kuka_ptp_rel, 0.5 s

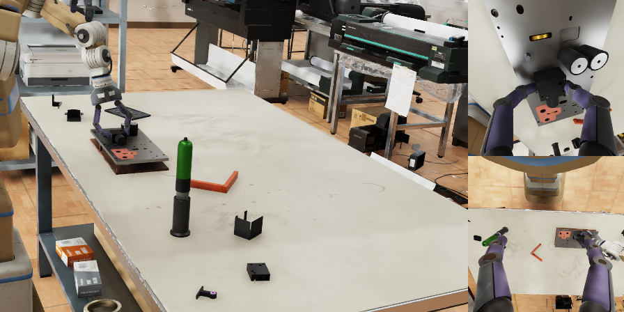R joints 168 -16 -132 73 6 86 146, 283 35 1227, 0 0 -100, 0 100 0, 126, tips 0 -74 146, 0 74 147. L joints 98 47 -120 94 -47 3 -50, 454 299 822, 18 -23 -95, 97 -11 21, 39, tips 0 36 147, 0 -20 144. Torso joints 480. Base. Camera -127 -1594 1457, 44 84 -33, 89 -44 8

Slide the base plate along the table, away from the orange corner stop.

R: PTP_REL {A1 -0.16, A2 -0.09, A3 -0.09, A4 -0.15, A5 -0.03, A6 0.01, A7 -0.09}
L: PTP_REL {A1 0.11, A2 0.60, A3 0.05, A4 1.18, A5 -0.17, A6 -0.54, A7 0.32}
L: GRIP(23.9)
L: SET_thumb({thumb_x 0.0, thumb_y 1.6, thumb_z 1.0})
